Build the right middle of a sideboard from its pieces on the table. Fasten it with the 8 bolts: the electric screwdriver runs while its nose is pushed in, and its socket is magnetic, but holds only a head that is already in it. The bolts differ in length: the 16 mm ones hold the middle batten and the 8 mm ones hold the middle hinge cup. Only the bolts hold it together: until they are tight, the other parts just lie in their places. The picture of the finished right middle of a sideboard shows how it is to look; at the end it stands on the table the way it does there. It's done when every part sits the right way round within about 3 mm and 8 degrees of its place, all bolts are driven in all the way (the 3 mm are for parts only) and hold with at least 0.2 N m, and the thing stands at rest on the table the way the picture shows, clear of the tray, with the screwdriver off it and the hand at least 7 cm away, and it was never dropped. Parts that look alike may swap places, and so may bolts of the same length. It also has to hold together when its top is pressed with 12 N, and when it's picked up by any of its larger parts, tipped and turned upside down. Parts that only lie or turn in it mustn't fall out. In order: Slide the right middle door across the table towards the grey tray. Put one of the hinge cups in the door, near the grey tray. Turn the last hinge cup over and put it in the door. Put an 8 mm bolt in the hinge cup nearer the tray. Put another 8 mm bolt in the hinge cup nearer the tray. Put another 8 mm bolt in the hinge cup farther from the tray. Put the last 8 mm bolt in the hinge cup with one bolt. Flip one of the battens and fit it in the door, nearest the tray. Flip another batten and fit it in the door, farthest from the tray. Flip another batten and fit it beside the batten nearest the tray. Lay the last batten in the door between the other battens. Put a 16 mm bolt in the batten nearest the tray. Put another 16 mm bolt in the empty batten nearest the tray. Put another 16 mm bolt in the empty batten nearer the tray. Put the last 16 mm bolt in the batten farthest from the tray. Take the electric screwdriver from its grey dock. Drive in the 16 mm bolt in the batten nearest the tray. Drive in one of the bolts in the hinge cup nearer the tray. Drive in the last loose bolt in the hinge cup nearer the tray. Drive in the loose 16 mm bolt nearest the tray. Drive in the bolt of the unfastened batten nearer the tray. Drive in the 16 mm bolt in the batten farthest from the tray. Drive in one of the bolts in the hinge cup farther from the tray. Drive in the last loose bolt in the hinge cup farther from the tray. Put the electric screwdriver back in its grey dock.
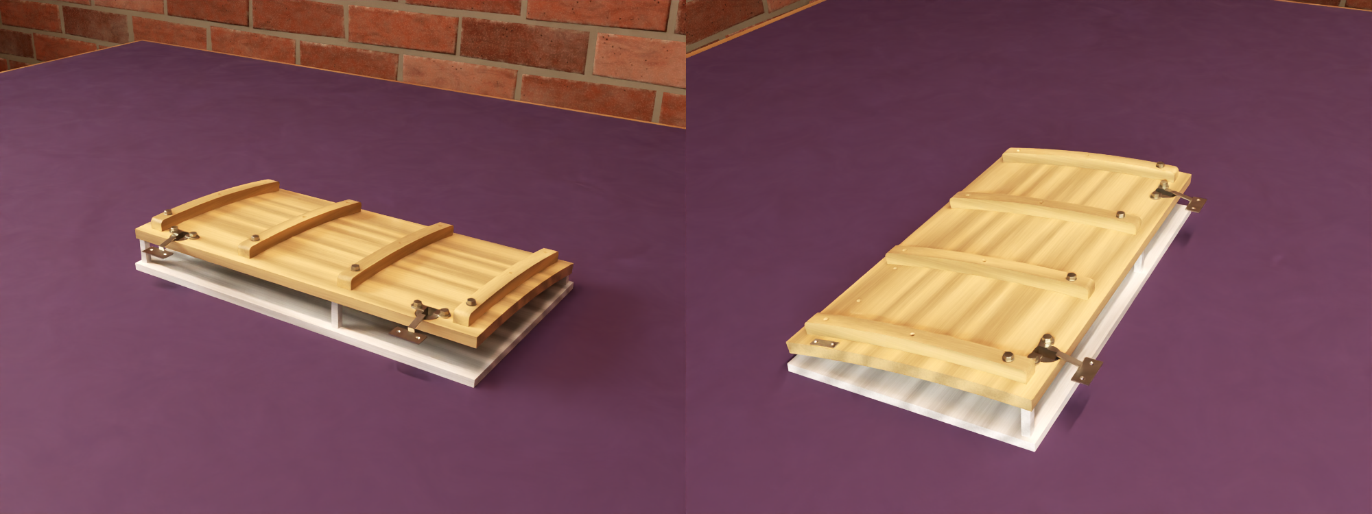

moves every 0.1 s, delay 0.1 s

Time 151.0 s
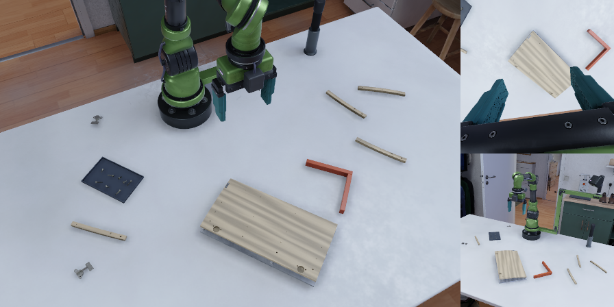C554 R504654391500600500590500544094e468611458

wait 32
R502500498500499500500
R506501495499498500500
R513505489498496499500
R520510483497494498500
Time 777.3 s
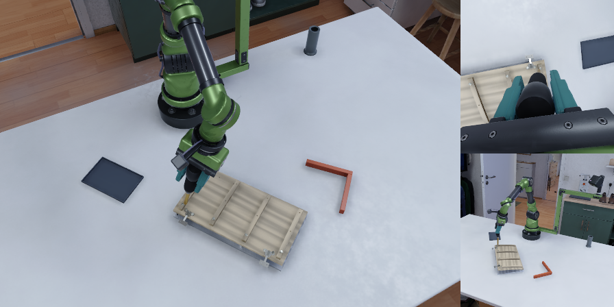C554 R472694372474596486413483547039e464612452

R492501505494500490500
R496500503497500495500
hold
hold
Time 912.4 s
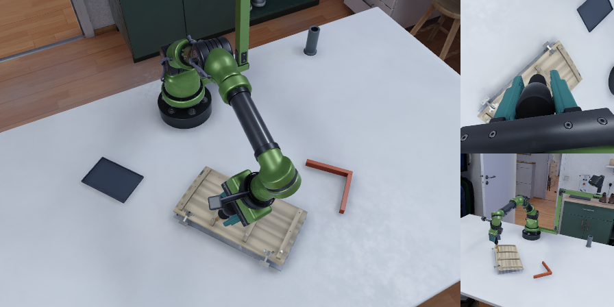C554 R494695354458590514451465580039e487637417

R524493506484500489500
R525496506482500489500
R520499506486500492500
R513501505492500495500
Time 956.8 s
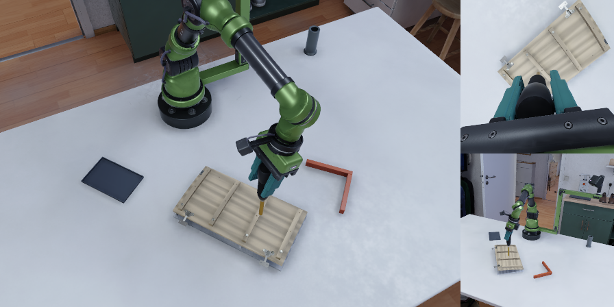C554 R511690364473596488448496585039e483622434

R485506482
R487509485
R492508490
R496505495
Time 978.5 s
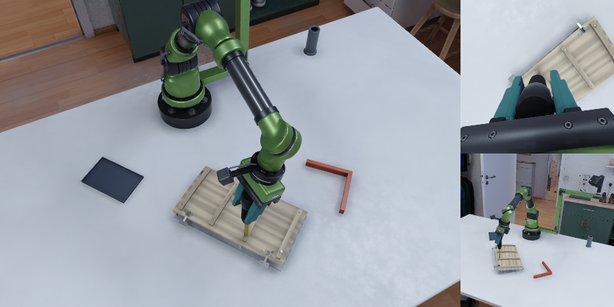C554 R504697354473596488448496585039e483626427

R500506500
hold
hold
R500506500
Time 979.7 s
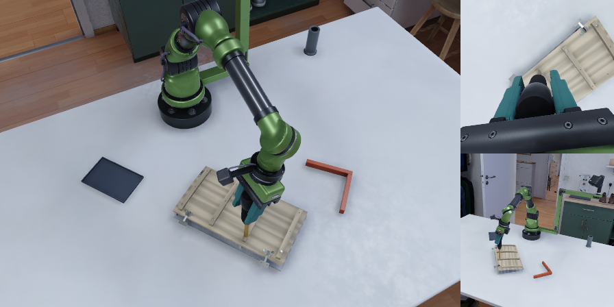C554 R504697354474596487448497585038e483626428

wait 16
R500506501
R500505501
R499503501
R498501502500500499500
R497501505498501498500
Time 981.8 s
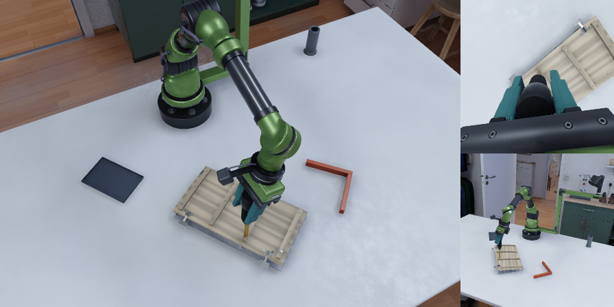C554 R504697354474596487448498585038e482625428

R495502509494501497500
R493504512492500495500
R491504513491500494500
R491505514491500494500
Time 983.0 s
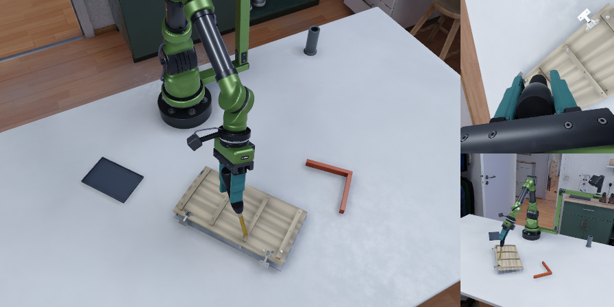C554 R497699365495588453452539578038e469612453

R499500501
R499499501
R499497501
R499496500
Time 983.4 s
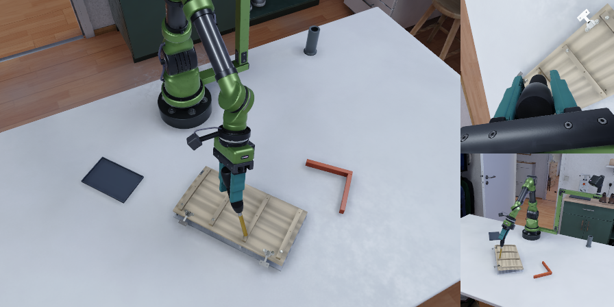C554 R497698366494589454452538579038e469612454

hold
hold
R501498500
hold
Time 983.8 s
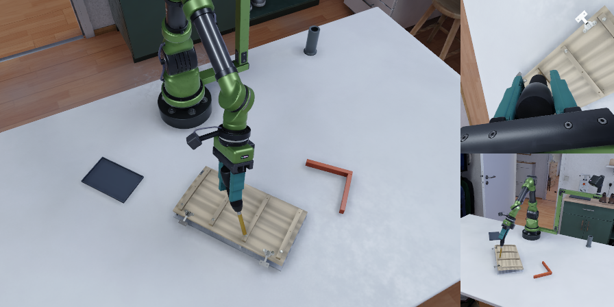C554 R497698365494589455451537579038e469612454

hold
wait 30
R501498499
R503495498501498500500
R509491495503495502500
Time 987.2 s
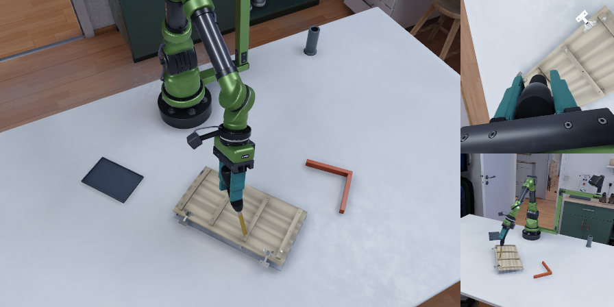C554 R497697365494589455451537579038e469612453

R518489489506492504500
R528488483508487506500
R536488477510483508500
R540491474510481510500
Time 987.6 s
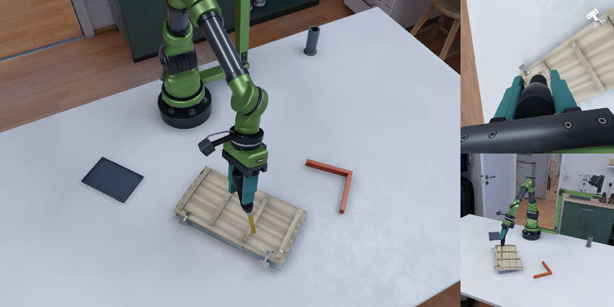C554 R507692359493593464436524573038e475616442

R539496473509480511500
R534500475507482511500
R527503480505486509500
R519504486503490506500
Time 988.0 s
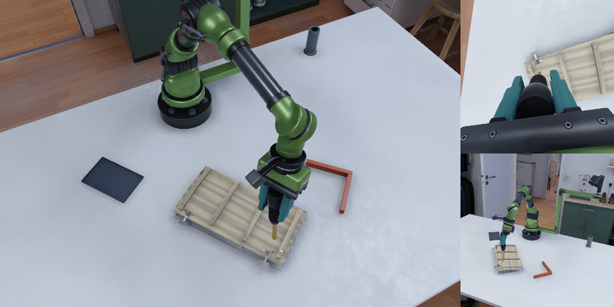C554 R522692348486596475416502555038e487630425

R511504491501494503500
R505503495500497501500
hold
R501499500500500500500
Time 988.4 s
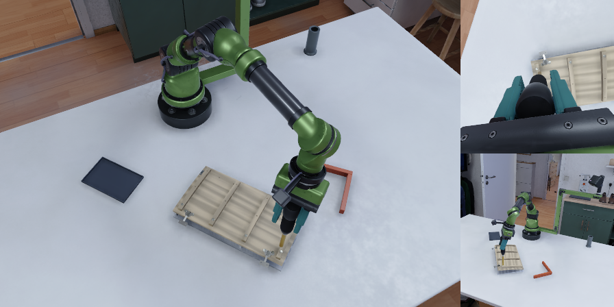C554 R527694345483596476412497548038e491634421

hold
hold
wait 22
R500501500
R500503500500500499500
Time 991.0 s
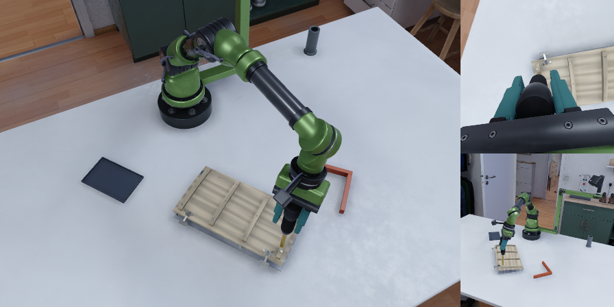C554 R527694345483596476412497548038e491635421

R500504500
R500504499500500499500
R500504500
R500503500
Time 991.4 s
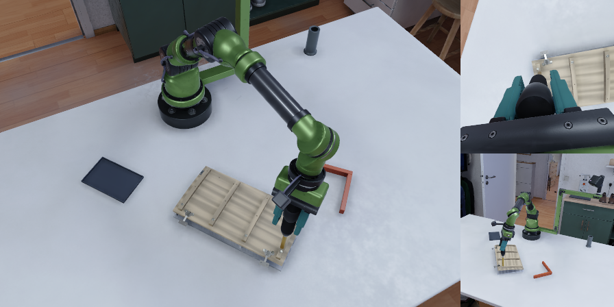C554 R527696344485596476412498548038e490635421

hold
hold
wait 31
R499498500
R499495499
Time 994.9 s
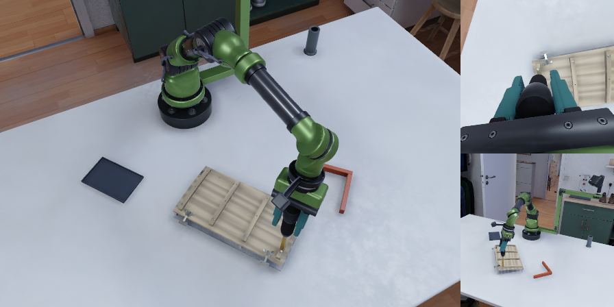C554 R527696345485596476412498548038e490634421

R499491498
R499491497
R499494495
R499498494
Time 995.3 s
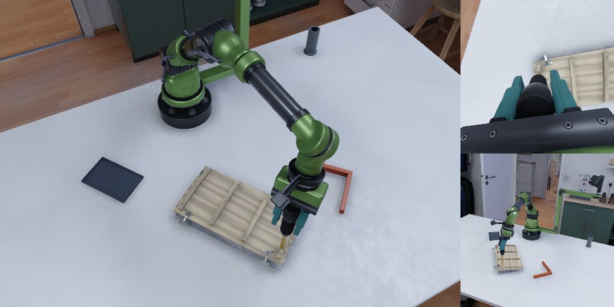C554 R526693343485596476412498548038e490635420

R499499495
hold
R500500499
hold
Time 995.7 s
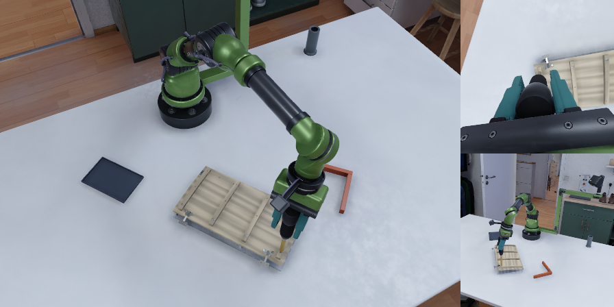C554 R526693342485596476412498548038e491636420

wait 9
R500499499
hold
R500499500
hold
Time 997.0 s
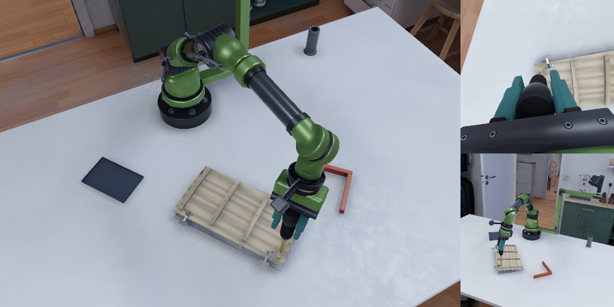C554 R526693341485596476412498548038e491637419

hold
hold
R500500500
R500501500
hold
R500501500
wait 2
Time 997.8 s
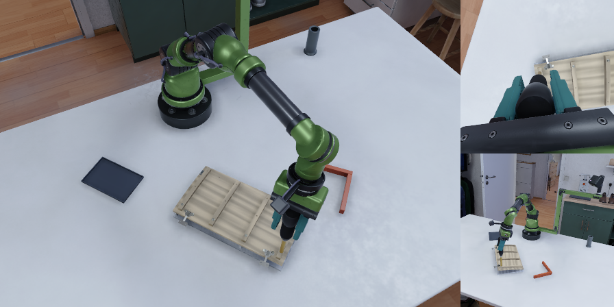C554 R526694341485596476412498548038e491637419

hold
hold
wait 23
R499499501
R498499501
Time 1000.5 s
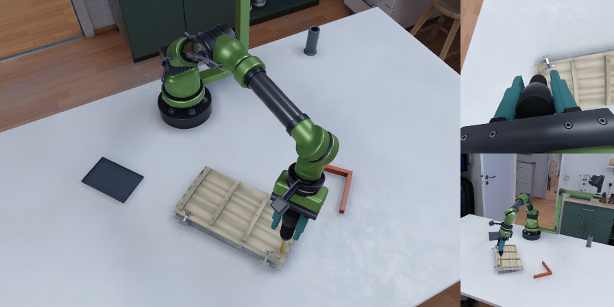C554 R526694341485596476412498548038e490636419

hold
R498500500500500500500
hold
hold
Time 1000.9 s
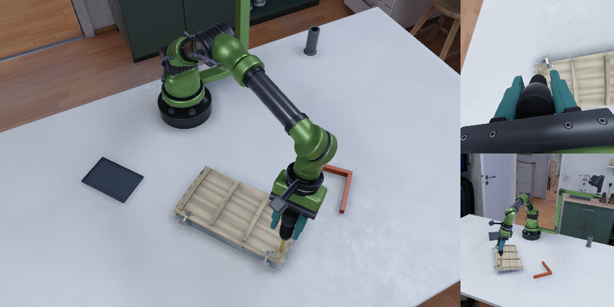C554 R525694342486596475412499548038e490636420

hold
Re504500502
hold
hold
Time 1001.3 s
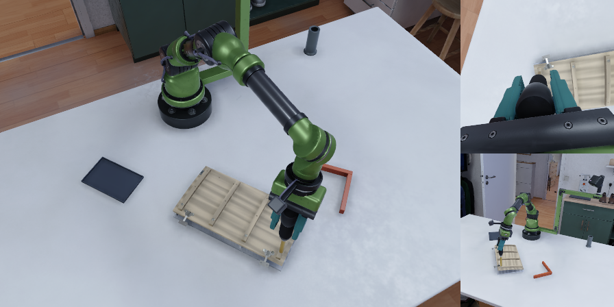C554 R525694342486596475412499548038e490636420

hold
hold
hold
hold
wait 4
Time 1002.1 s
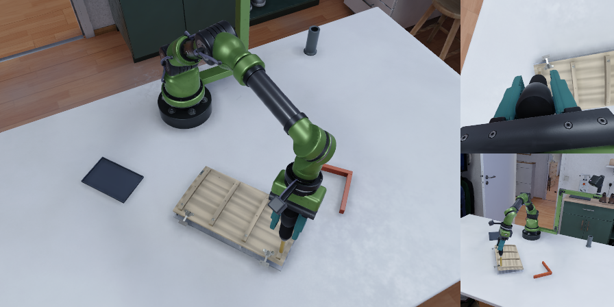C554 R525694342486596475412499548038e490636420

hold
hold
hold
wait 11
R498500500
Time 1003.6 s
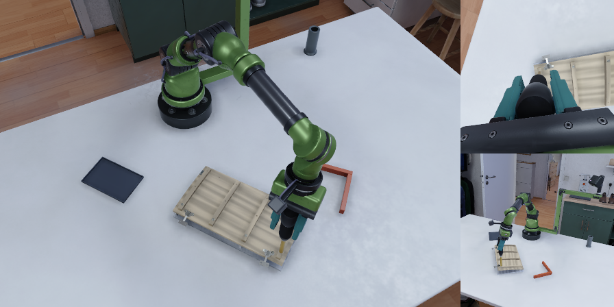C554 R525694342486596475412499548038e490636420

hold
hold
R501499501
hold
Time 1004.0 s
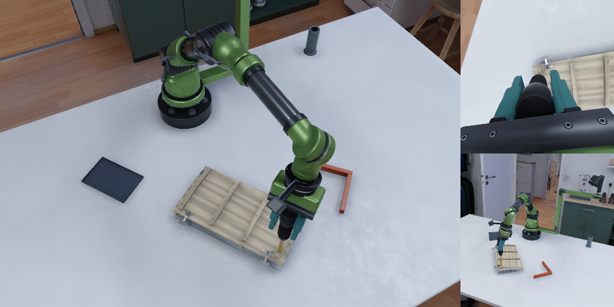C554 R525694342485596476412499548038e490636420

hold
hold
hold
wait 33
R501499499
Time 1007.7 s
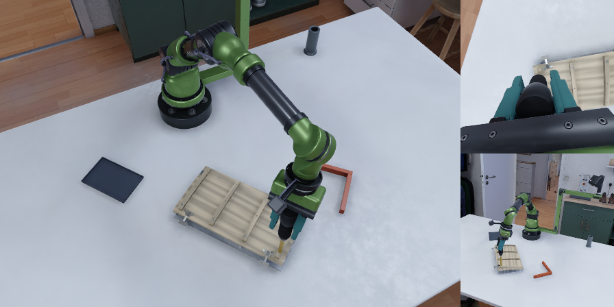C554 R525694342485596475412499548038e490635420

hold
hold
hold
hold
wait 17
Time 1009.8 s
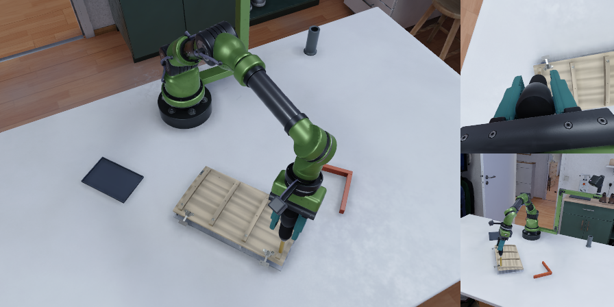C554 R525694341485596476412499548038e491636420

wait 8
R500500500
R500501500
R500502500
R500502500
R500503500
R500504500
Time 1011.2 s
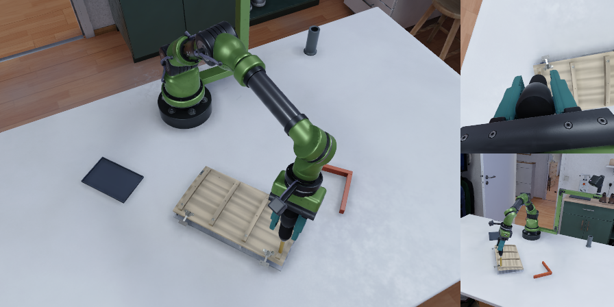C554 R525695341485596476412498548038e491636420

R500504500
R500504500
hold
hold
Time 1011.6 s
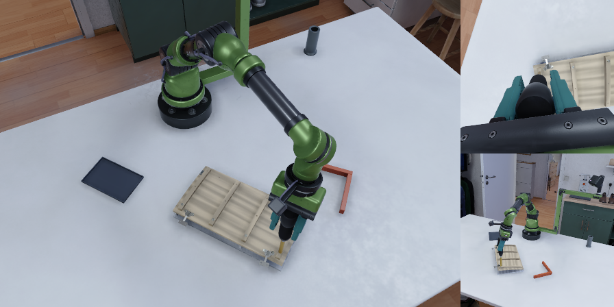C554 R525695341485596476412498548038e491636420

hold
hold
hold
hold
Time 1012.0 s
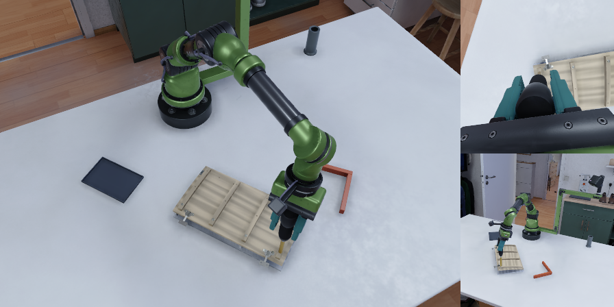C554 R525695341485596476412499548038e491636420

hold
hold
R500504500
R500505500
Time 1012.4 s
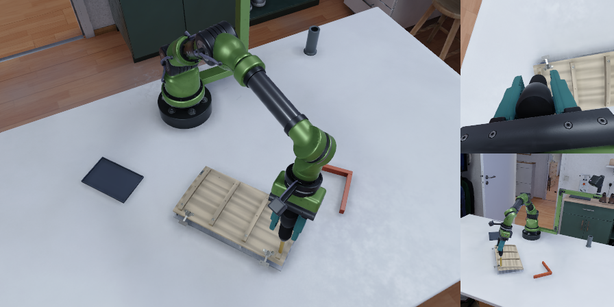C554 R525695342485596476412498548038e491636420

R500505500
R500505500
R500506500
hold
